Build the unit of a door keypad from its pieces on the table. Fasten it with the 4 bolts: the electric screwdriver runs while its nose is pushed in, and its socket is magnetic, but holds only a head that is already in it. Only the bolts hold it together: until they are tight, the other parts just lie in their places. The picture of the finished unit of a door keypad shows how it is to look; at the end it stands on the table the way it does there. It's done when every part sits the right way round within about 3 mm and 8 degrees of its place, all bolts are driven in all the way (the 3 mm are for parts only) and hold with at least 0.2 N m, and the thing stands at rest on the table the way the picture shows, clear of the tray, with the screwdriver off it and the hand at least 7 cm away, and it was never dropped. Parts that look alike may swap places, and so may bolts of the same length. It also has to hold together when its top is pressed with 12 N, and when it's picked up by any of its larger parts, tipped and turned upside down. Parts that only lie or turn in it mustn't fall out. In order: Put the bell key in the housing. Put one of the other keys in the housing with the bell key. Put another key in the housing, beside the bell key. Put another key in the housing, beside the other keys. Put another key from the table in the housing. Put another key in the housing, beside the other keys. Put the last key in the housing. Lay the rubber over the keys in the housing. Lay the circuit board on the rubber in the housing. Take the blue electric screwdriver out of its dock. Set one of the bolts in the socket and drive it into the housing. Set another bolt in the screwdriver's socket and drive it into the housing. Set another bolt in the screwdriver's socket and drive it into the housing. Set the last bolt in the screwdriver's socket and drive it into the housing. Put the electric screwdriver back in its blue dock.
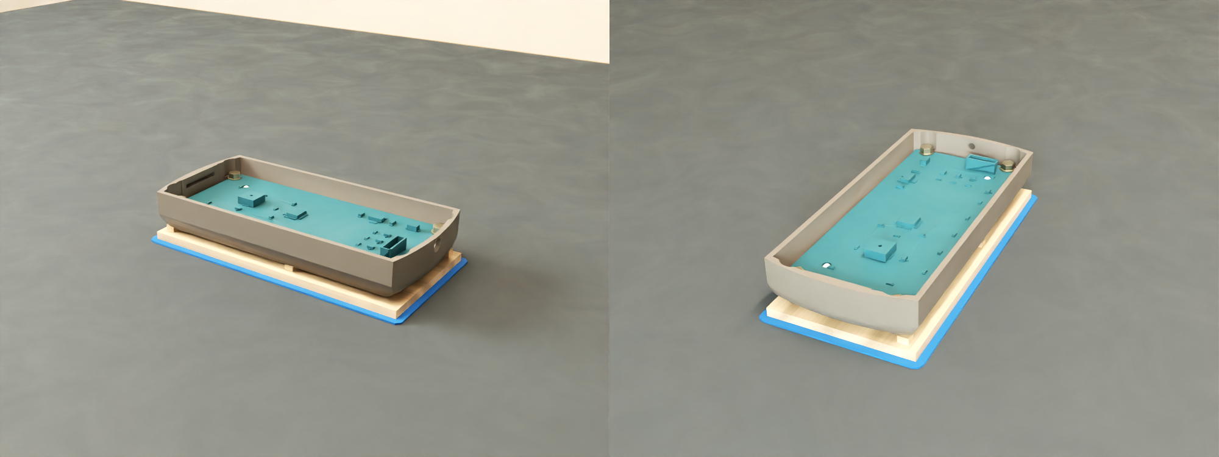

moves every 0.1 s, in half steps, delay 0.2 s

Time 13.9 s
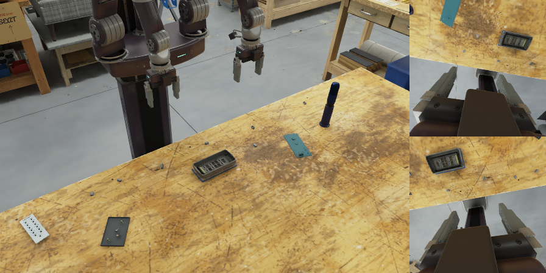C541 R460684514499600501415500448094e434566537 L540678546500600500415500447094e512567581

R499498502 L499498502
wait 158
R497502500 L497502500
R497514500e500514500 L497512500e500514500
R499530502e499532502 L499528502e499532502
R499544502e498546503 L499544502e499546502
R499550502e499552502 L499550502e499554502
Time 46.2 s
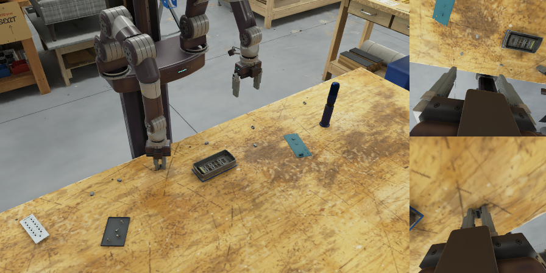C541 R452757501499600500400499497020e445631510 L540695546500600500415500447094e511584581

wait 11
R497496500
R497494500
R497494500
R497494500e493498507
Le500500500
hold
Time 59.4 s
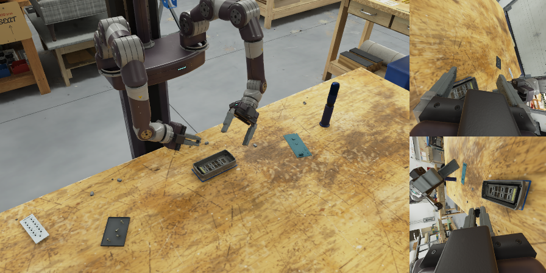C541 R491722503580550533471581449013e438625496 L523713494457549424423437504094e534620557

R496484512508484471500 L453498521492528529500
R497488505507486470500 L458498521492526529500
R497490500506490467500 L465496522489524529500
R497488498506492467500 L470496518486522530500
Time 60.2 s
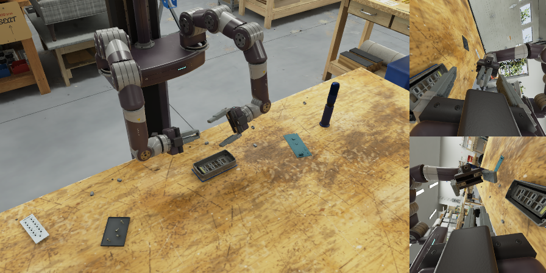C541 R491716506585509553518588456013e435644490 L506712501419514444461415536094e538640552

R543498526 L457498484495502507500
R540498526 L454498479
R533498523 L457498477
R525498520 L464498479
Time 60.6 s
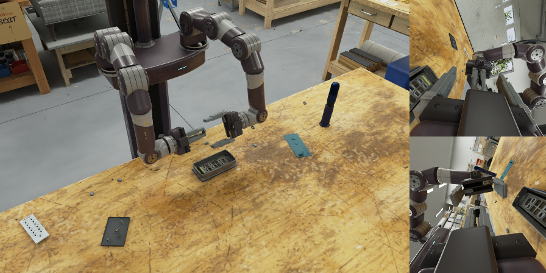C541 R496715508585501553526587458013e441648492 L501712500415501448474413542094e535647549

R515498513 L478498486
hold
hold
hold
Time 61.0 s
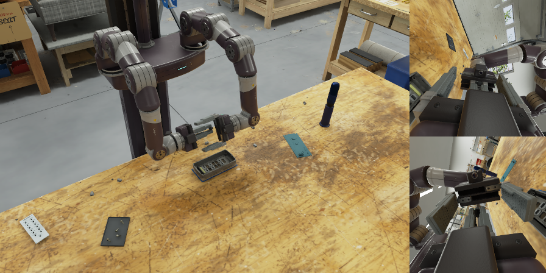C541 R503715513585501553526587457013e446647495 L492712495415500448474413543094e530647545

R499498502501500498500
hold
hold
hold
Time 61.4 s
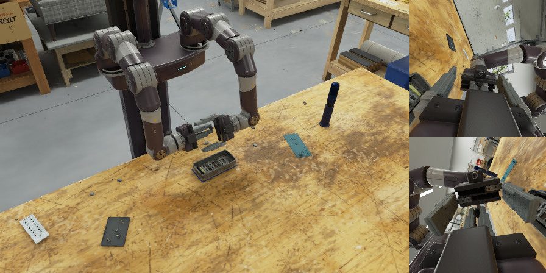C541 R504715513585500553526587458013e446648495 L492712495415500447474413543094e530647545

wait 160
R486498495 L510498510
R466498483 L529498521
R453500473498500503500 L548500532500498500460
R451502469494498508500 L560502543502498497460
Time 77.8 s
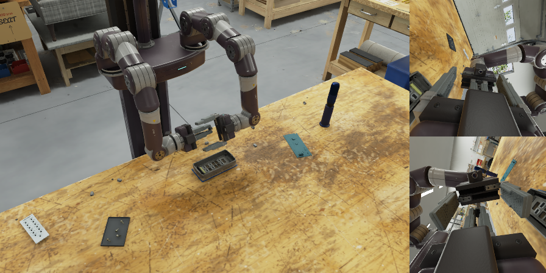C541 R502715512585500553526587458013e445648495 L494712496415500447474413543094e530647545

R466504478490498517500 L554504541505494489460
R493506495484498526500 L535506527512490479472
R515508503481502530500 L520506517514486473500
R526508499481508530500 L518506513514482470500
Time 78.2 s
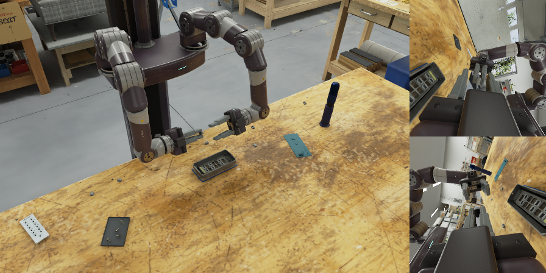C541 R494716506584510553518587453013e437644491 L505713504417506444467414539030e539645552

R529510491479512529500 L523510512514480470500
R530512482480516528500 L529512511514478473500
R531512471479520526500 L536514511514478473500
R530510462479522522500 L541514512513478472500
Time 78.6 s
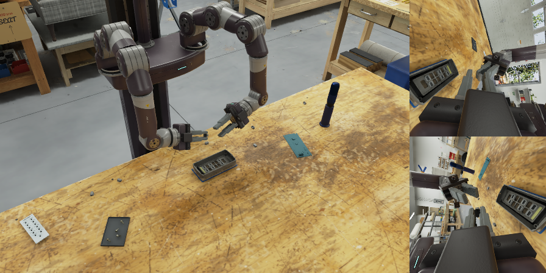C541 R499718505582536544497580441013e441632495 L510715506430529435445419523026e540633556

R529508457479524519500 L546514511513476472500
R524510453477526518500 L552516510513476472500
R521510451477528518500 L558518512514478473500
R519510450478528516500 L565518512514478473500
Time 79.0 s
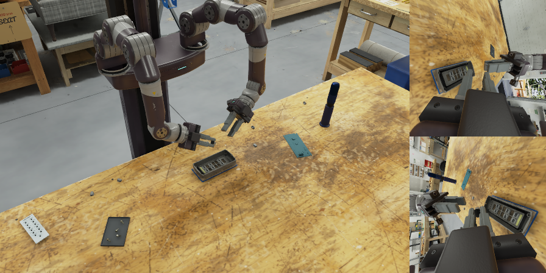C541 R505721498581552527477570433013e446624500 L519718508447545428430429507026e540624560

R517510446478528516500 L567518513515478472500
R514512443477528515500 L567516516515478472500
R509512443477528515500 L571518521517478473500
R502512445479528519500 L571520528519480474500
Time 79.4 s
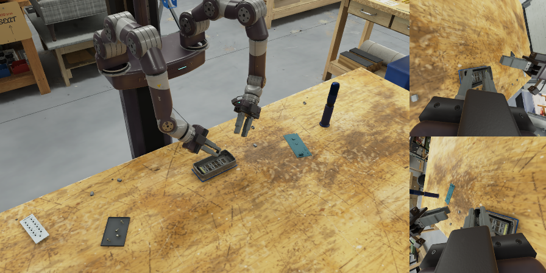C541 R510724485575566499453553430013e450621505 L534723511472563427416447486026e540619563

R499512450481526523500 L567520533521482474500
R492512460485522528500 L564520541523482475500
R487514473491518533500 L562520547527482475500
R488514489498516533500 L559520552531484478500
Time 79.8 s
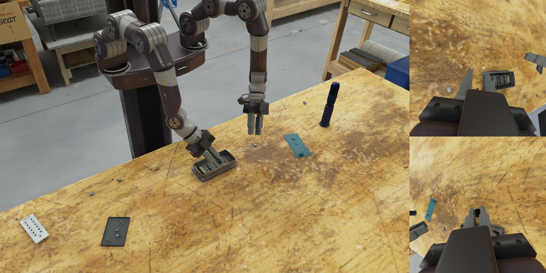C541 R511727475565573478435537433013e454621509 L547727516492574433412464470026e540616565

R494516508504512535500 L553520560531486481500
R502520531510508534500 L551520566532488483500
R512522553514506535500 L541522574535490486500
R517522569514506535500e554510531 L532522579535490488500
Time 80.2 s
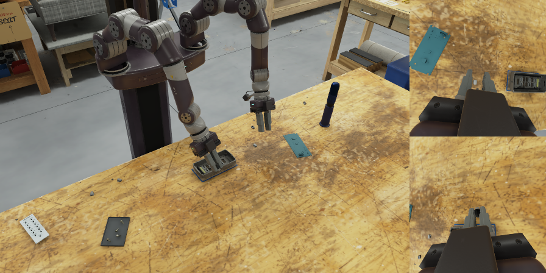C541 R509731473539588471421516441013e459620513 L562732530513587453412488453026e540615568

R519526580517506532500 L511524581534492497500
R519526583521504530500 L486526578533496509500
R517528586526502526500 L467528577533500516500
R512526583531500522500 L455524569534500517500
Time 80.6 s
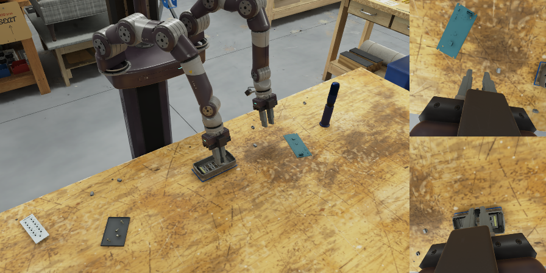C541 R513736488514597481416502446013e469622520 L566738547519595477415504447026e541615571

R506530563527500514500 L453530555527500517500e493524500
R502534536515500506500 L456538540516500519500
R501528513 L471544523508500516500e528540488
L487544511
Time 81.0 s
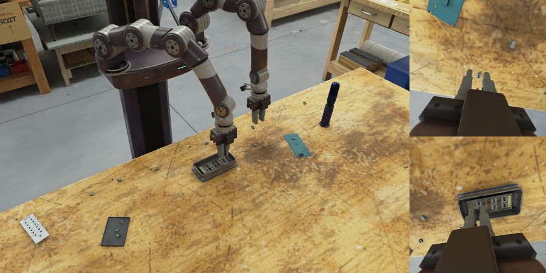C541 R515741503500600498415499447013e475631525 L559744559507600496415504448026e540619572

L496530502
R497494500 L498510499
hold
hold
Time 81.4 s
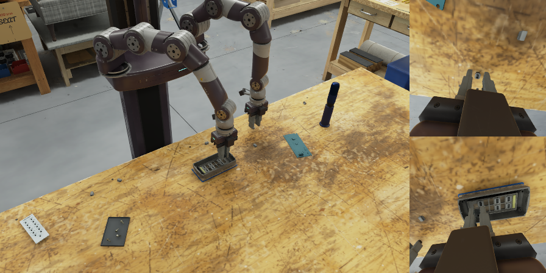C541 R516745504500600500415500447013e476634525 L555753562500600500414500448026e545626570

hold
hold
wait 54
R499504502
R504518505
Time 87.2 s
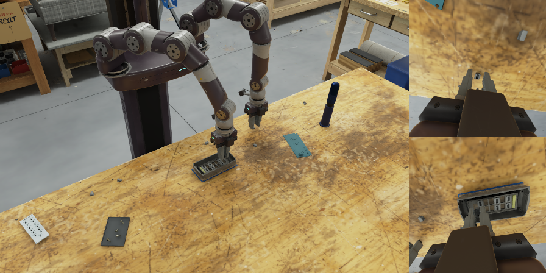C541 R516745504500600500415500447013e476634525 L555753562500600499414500448026e545627570

R505528506
R503524507
R499516504
R498510503
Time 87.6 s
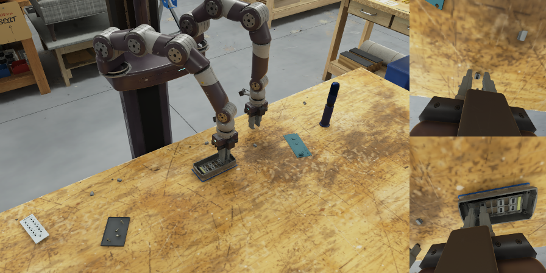C541 R517749505499600500415500447013e477638526 L555753562500600499414500448026e545627570

R496506502
R497502500
R497500500502500501500
hold
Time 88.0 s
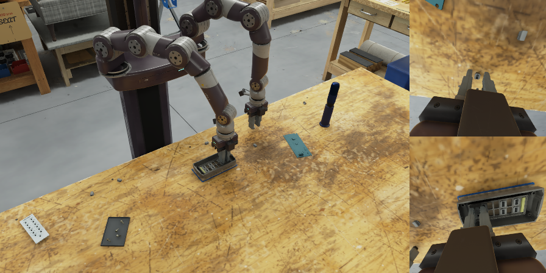C541 R517752506500600500415500447013e477641526 L555753562500600499414500448026e545627570

hold
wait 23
R496500499
hold
hold
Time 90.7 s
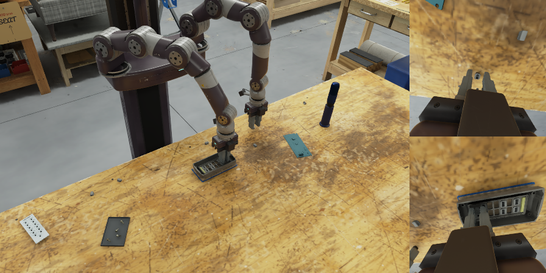C541 R517752506499600501415500447013e477641526 L555753562500600499414500448026e545627570

R498500499
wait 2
R500500500
hold
R499498502
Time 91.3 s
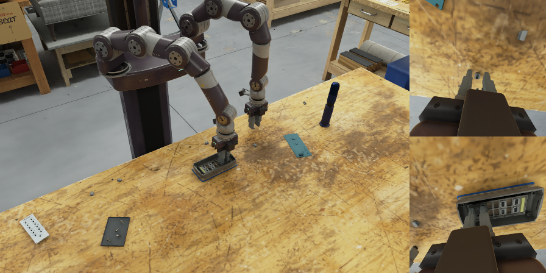C541 R517752506499600501415500447013e477641526 L555753562500600499414500448026e545627570

hold
R497500500
hold
hold
hold
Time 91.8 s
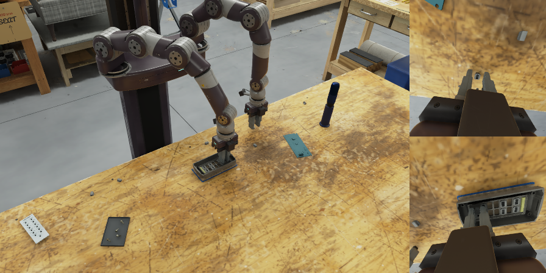C541 R517752506499600501415500447013e477641526 L555753562500600499414500448026e545627570

hold
hold
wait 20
R500500500
hold
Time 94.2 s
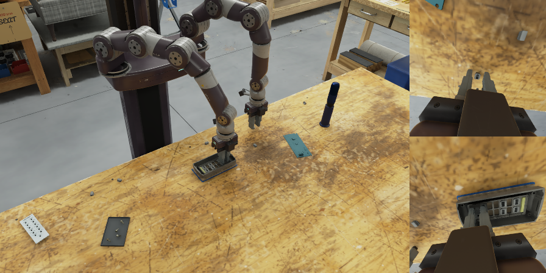C541 R517752506499600501415500447013e477641526 L555753562500600499414500448026e545627570

R501500498
R501500498
hold
R500500500
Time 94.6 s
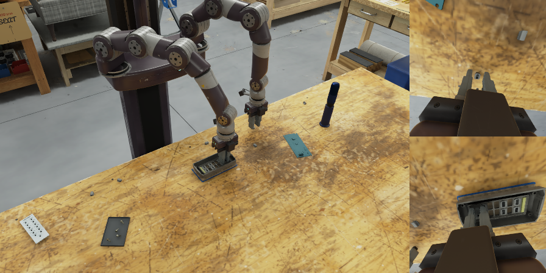C541 R517752506499600501415500447013e477642526 L555753562500600499414500448026e545627570

R499500502
hold
R497500500
R496500499
hold
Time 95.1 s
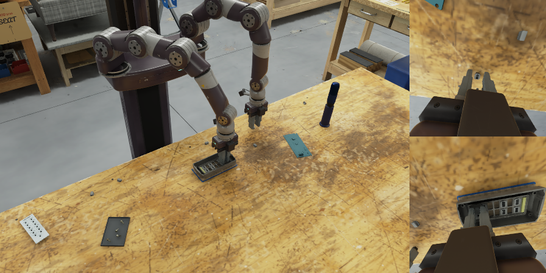C541 R517752506499600501415500447013e477642526 L555753562500600499414500448026e545627570

R497500498
hold
R498500496
hold
R500500497
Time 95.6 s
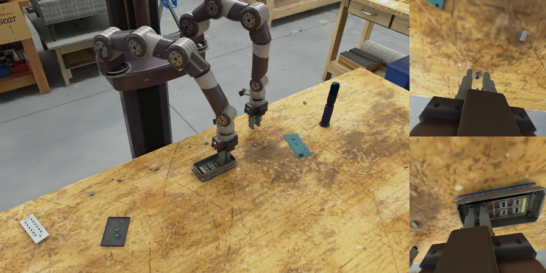C541 R517752506499600502415500447013e477641526 L555753562500600499414500448026e545627570

hold
R498500499
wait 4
Re492510504
hold
R498500499498500499500
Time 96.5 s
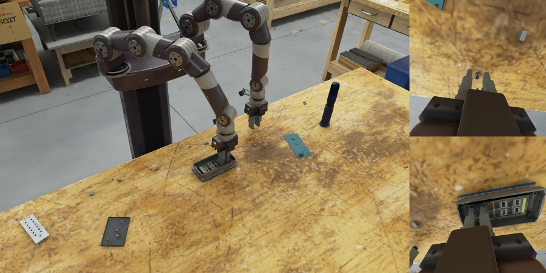C541 R517753506499600501415500447013e477642526 L555753562500600499414500448026e545627570

hold
R498500499
R498500499500500500514
R498500499500500500506
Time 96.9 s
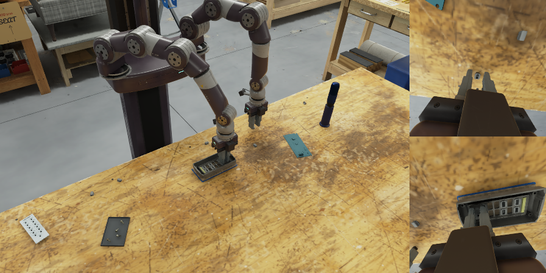C541 R517752506499600501415500447013e476642526 L555753562500600499414500448026e544627570

R503498502
R502482504
R498460503
R496452502
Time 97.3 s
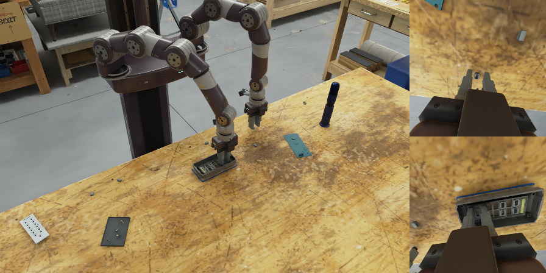C541 R517752505499600501415500447018e476642526 L555753562500600499414500448026e544627570

R494460501
R497476500 L497498500
hold
hold
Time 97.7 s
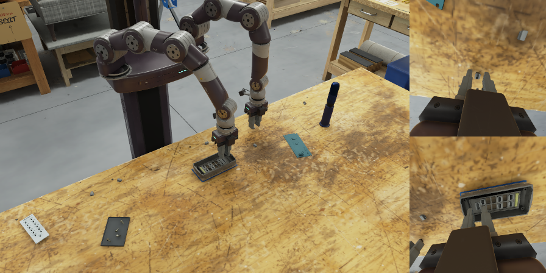C541 R517745506500600501415500447019e475635527 L555753562500600499414500448026e544627570

R497498500
hold
hold
hold
hold
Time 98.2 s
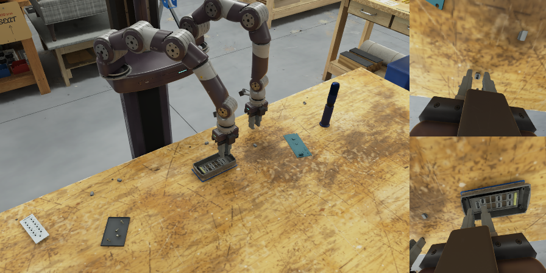C541 R517743506499600501415500447019e475634527 L555753562500600499414500448026e544627570

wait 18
L497500500500500500494
L498504503500498500500
L498506503500496500500
L498506503500496500500
L498506503
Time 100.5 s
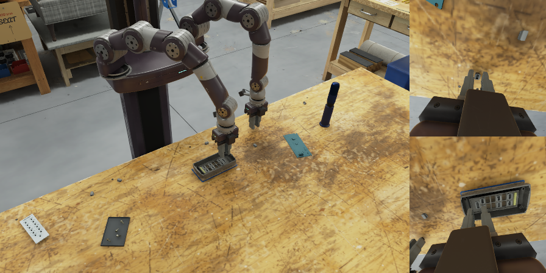C541 R517743506499600501415500447019e475634527 L555753562500600499415500448020e544627570

L499504502
L499504502
L497504500
L497504500
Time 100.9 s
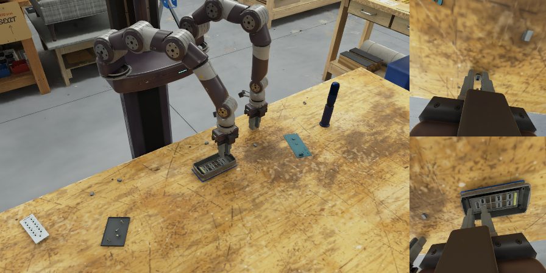C541 R517743506499600501415500447019e475634527 L555755563500600500416500446020e545629570

L498502499
L499502502
L499502502
L497504500
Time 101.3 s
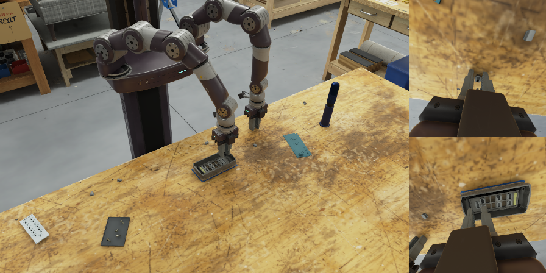C541 R517743506499600501415500447019e475634527 L555757563500600500416500446020e545630570

L497498500
hold
hold
hold
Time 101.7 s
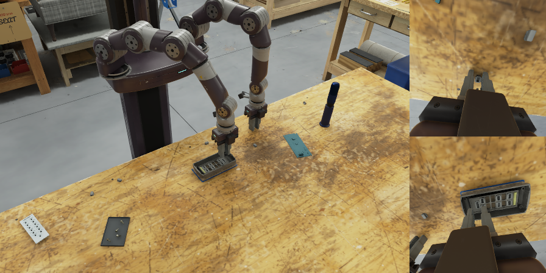C541 R517743506499600501415500447019e475634527 L555757563500600500416500446020e545631570

hold
hold
hold
hold
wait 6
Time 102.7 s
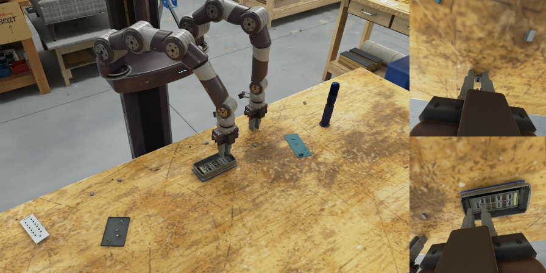C541 R517743506499600501415500447019e475634527 L555757563500600500416500446020e545630570

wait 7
L497496500
L496492499
L494492498
L496494499
hold
hold
